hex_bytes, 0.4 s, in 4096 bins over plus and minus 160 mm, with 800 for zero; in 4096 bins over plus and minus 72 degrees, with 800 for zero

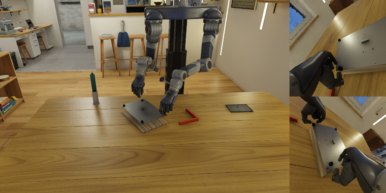R -38 589 1192, -2 100 -4, -27 -4 -96, 14, tips 17 26 106, 17 68 107, 7 43 74, -10 40 66, -21 39 60. L 112 610 1009, -3 100 -4, 60 5 80, 15, tips 17 -26 106, 17 -68 108, 7 -44 74, -10 -40 66, -21 -39 59. Base. Camera 677, -1 44 90, 100 2 0

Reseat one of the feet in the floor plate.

800800800800800800DA880080080080080080080080080080080080080080080080D7FD875800800800D84800800800800800800800800800800800800800800800800800800
